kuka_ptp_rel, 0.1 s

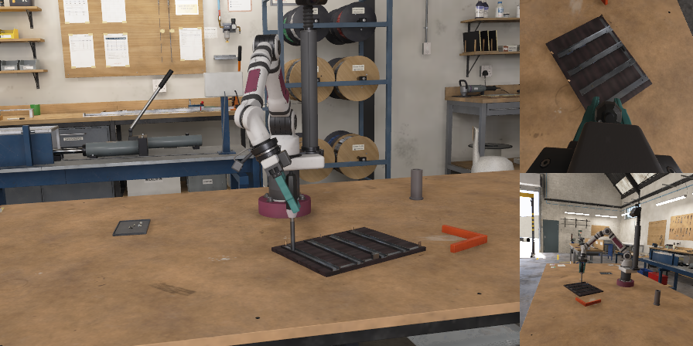R joints 23 37 97 15 64 -134, 425 -68 125, 13 41 -90, 95 -30 0, 27. Camera 1698 -378 447, -97 17 -18, 18 98 -3

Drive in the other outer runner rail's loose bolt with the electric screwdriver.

PTP_REL {A1 0.01, A2 0.08, A3 0.04, A4 0.08, A5 -0.12, A6 -0.05}
GRIP(0.2)
